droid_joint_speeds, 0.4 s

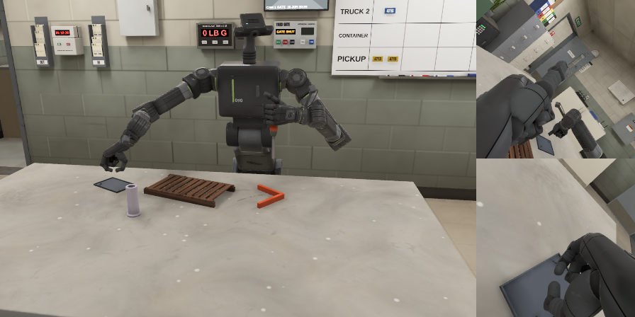R joints 61 44 -52 73 25 -106 97, 554 -465 67, -4 -5 -100, 9 -100 4, 2, tips 18 34 106, 18 60 108, 6 43 74, -10 40 66, -21 39 59. L joints 33 36 -15 107 116 -47 34, 468 97 326, -28 -96 8, -96 27 -11, 0, tips 68 -94 80, 22 -38 70, 5 -32 59, -11 -31 59, -28 -41 71. Torso joints 248. Base. Camera 1976 270 618, -94 -16 -31, -16 99 -1

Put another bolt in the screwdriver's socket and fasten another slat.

[0.02, -0.12, -0.13, -0.35, -0.18, 0.03, 0.35, 0.97, 0.000, 0.000, 0.000, 0.000, 0.000, 0.000, 0.000, 0.000, 0.000, 0.000, 0.000, 0.000, 0.000, 0.000, 0.000, -0.02, 0.05, 0.07, -0.01, 0.05, -0.04, 0.00, 1.00, 0.000, 0.000, 0.000, 0.000, 0.000, 0.000, 0.000, 0.000, 0.000, 0.000, 0.000, 0.000, 0.000, 0.000, 0.000, 0.001, 0.000, 0.000, 0.000]
